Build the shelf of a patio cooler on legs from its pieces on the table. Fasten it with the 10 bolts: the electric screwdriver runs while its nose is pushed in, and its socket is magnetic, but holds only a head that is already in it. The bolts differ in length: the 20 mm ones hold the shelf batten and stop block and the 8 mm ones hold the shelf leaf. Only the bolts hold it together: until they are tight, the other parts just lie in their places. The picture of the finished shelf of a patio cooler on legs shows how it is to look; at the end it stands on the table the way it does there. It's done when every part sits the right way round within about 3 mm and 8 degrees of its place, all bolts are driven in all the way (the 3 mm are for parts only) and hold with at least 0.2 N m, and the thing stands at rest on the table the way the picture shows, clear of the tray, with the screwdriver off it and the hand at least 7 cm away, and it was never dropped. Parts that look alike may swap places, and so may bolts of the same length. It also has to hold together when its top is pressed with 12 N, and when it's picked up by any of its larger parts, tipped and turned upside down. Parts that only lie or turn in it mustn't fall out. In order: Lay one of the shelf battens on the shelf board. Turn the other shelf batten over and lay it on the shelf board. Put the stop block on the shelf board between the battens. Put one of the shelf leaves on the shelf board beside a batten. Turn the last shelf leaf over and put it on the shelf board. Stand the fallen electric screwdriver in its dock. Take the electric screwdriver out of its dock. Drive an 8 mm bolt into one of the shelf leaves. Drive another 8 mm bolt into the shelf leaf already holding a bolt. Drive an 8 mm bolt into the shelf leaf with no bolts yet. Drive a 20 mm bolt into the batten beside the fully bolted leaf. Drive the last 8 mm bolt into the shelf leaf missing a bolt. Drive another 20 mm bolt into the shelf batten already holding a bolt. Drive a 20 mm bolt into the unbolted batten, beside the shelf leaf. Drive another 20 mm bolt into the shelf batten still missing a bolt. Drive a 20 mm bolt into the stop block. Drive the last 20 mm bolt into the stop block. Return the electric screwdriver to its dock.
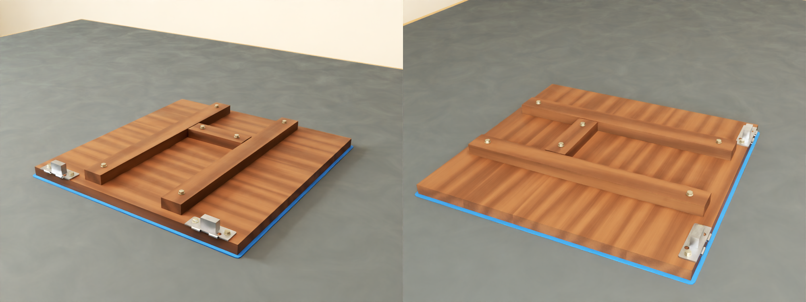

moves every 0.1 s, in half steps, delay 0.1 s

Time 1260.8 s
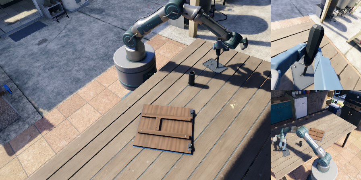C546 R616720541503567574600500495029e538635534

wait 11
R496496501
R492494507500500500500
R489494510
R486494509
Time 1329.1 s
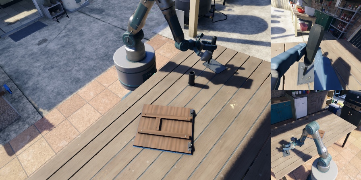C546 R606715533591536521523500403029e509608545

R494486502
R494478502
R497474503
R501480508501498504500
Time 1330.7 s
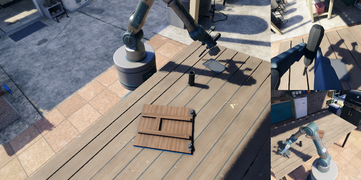C546 R610720548558570542531528409029e511607551

R527518468479514526500
R541512459477518518500
R552504455472520512500
R559498457474522505500
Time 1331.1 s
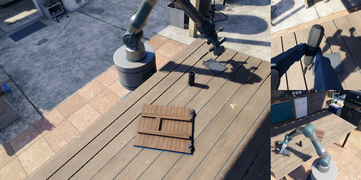C546 R616725542546585526518520404029e517610553

R563494462476520498500
R555494471482516496500
R544496479487512494500
R525496487494508496500
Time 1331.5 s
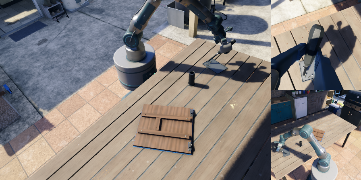C546 R629725534546588505505503400029e524614555

hold
hold
hold
R498496501
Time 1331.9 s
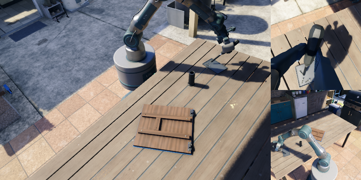C546 R633725533548588501502501400029e525615555

R498496501500500500500
hold
hold
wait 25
R498498501501500502500
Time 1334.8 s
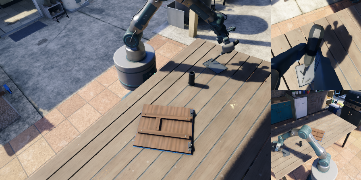C546 R633725533548588501502500400029e525615555

R503504501501500508500
R504512501499498517500
R507522502498498524500
R510528503500498530500
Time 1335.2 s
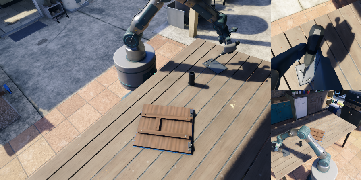C546 R634728533540592501502500400029e528617555

R510532503498498532500
R506532500498500532500
R503530501499500528500
R501524502500500523500
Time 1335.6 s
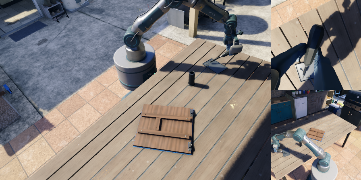C546 R636735533518598500503500400029e539628554

R496520501499498515500
R494514502
R494504500501500502500
hold
